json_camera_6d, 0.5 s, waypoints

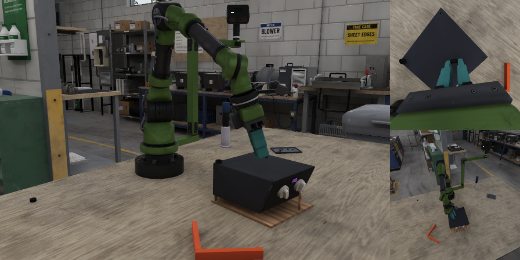R 163 53 844, 33 92 22, 9 21 -97, 16. Camera 378, 0 -98 -20
{"arm": {"position": [0.163, 0.053, 0.844], "rotation": [0.941, -0.339, 0.017, 0.091, 0.205, -0.974], "gripper": 0.016}}

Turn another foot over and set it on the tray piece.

{"arm": {"position": [0.165, 0.067, 0.846], "rotation": [0.937, -0.349, 0.021, 0.096, 0.200, -0.975], "gripper": 0.014}}
